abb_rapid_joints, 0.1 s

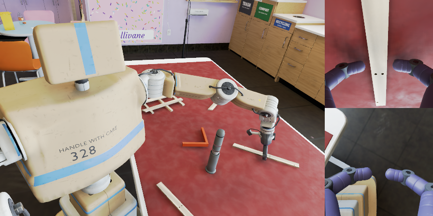R joints 131 49 -100 131 -85 7 -95, 400 -291 233, 42 -1 -91, -6 -100 -2, 18, tips 0 -18 130, 0 17 131. L joints 89 52 -126 25 -52 32 9, 437 681 4, 21 9 -97, -34 94 1, 38, tips 0 28 130, 0 -27 131. Torso joints 416. Base. Camera 568 -246 758, -55 62 -56, 72 70 6
T_ROB_R: MoveAbsJ [131.1,48.8,-99.7,131.0,-84.7,6.5,-94.7], vmax, fine, tool0;
T_ROB_R: g_MoveTo 18.2;
T_ROB_R: Set_thumb [0.0,-17.8,129.9];
T_ROB_R: Set_index [0.0,17.0,130.5];
T_ROB_L: MoveAbsJ [88.6,52.1,-126.0,25.3,-52.0,32.1,9.4], vmax, fine, tool0;
T_ROB_L: g_MoveTo 38.3;
T_ROB_L: Set_thumb [0.0,27.7,130.4];
T_ROB_L: Set_index [0.0,-27.2,130.7];
Set_torso [415.8];
Set_base [0.0,0.0,0.0];

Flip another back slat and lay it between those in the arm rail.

T_ROB_R: g_MoveTo 18.1;
T_ROB_R: Set_thumb [0.0,-17.3,129.6];
T_ROB_R: Set_index [0.0,17.7,130.5];
T_ROB_L: MoveAbsJ [88.0,52.1,-126.0,25.0,-51.3,32.3,9.6], vmax, fine, tool0;
T_ROB_L: g_MoveTo 37.9;
T_ROB_L: Set_index [0.0,-27.0,131.2];
